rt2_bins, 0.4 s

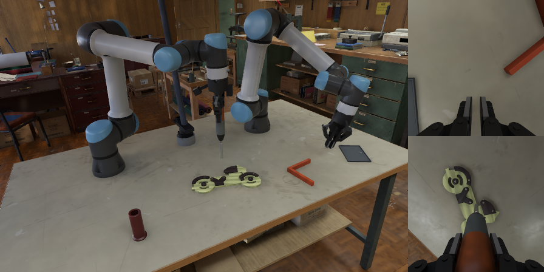R 396 10 1045, 1 0 -100, -80 60 -1, 35. L 520 486 848, -14 -24 -96, -48 -84 28, 10. Camera 1285 -443 1445, -83 35 -44, 42 90 -7

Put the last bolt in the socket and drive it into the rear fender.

0 128 128 128 128 128 128 252 140 200 125 164 134 196 225
